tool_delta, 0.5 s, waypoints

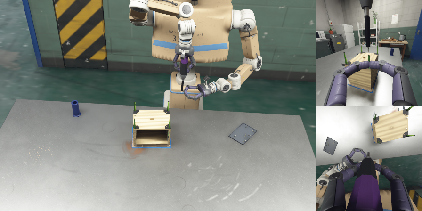R 153 1022 1426, 1 100 1, -98 1 22, 26, tips 0 -25 146, 0 17 146. L 174 1191 1434, -93 0 -37, -37 0 93, 0, tips 0 7 129, 0 -5 130. Base. Camera 1416, 2 66 75, 100 -3 0

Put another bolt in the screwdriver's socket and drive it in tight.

R617624503500501558486t500527488i500463478 L443424361489491528511t500508501i500490501 B500500500
